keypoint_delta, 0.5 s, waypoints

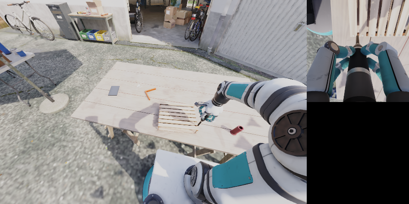R 347 590 352, -2 100 2, 87 1 50, 29, tips 0 -22 145, 22 -7 145, 13 19 145, -13 18 144, -21 -7 145. Base. Head 13 51. Camera 1578, 0 78 63, 100 0 0

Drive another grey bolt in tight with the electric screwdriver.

R500475500513500507488500492t503526483i462516466m480464466r522472474l530509478
